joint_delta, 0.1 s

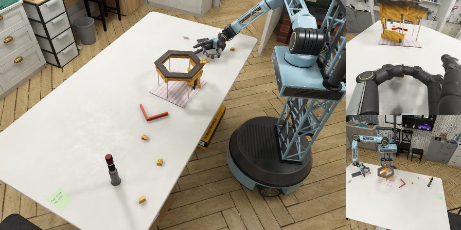R joints 92 81 46 98 19 56 -50, 549 -311 41, 53 81 -25, 85 -53 8, 0, tips 0 -11 157, 30 103 173, 0 6 159, -30 103 172. Torso joints 505. Base. Camera 581 1306 1154, 9 -67 -73, -99 -13 0

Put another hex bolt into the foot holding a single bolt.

R501455493509503461521500t500501500i500505497m500497498r500505497
